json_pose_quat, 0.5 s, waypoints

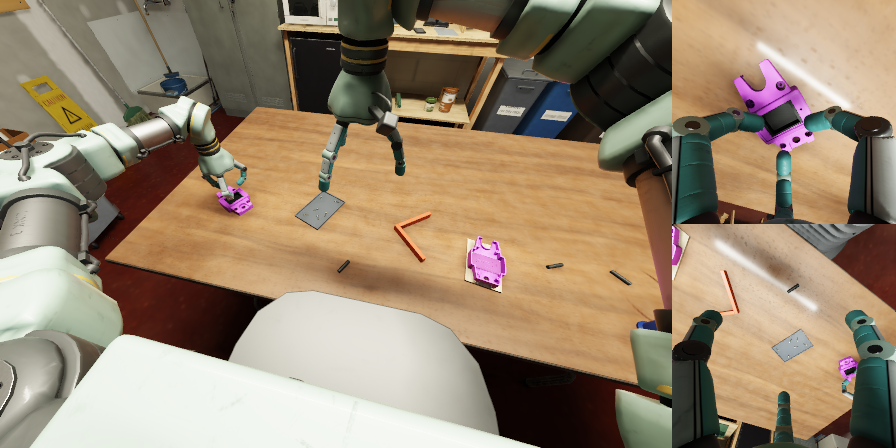R 449 60 298, -1 0 -100, 0 100 0, 142, tips 0 -82 147, 71 41 147, -71 41 147. L 558 468 53, 4 -1 -100, 87 -48 4, 48, tips 0 32 133, 27 -16 132, -28 -17 132. Base. Camera 101 19 549, 61 14 -78, 22 -98 0
{"right": {"position": [0.449, 0.060, 0.298], "rotation": [0.004, -0.001, -1.000, 0.001], "gripper": 0.142, "thumb": [0.000, -0.082, 0.147], "index": [0.071, 0.041, 0.147], "middle": [-0.071, 0.041, 0.147]}, "left": {"position": [0.558, 0.468, 0.053], "rotation": [0.013, 0.861, 0.507, 0.015], "gripper": 0.048, "thumb": [0.000, 0.032, 0.133], "index": [0.027, -0.016, 0.132], "middle": [-0.028, -0.017, 0.132]}, "base": [0.000, 0.000, 0.000]}

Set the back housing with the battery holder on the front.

{"left": {"position": [0.555, 0.468, 0.104], "rotation": [0.013, 0.862, 0.507, 0.014], "gripper": 0.049, "middle": [-0.029, -0.017, 0.132]}}
